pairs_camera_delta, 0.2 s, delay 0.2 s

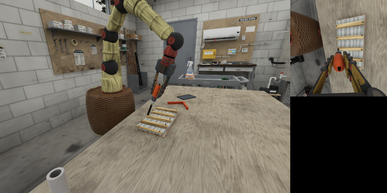R 64 -24 740, -28 86 44, 83 45 -35, 33. Base. Camera 1141, -3 -95 -29

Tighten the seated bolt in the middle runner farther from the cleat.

position x=+0 y=-13 z=-2 rotation rx=-0.9 ry=+0.5 rz=-1.7 grip=-10 | base forward=+0 left=+0 turn_left=+0.0
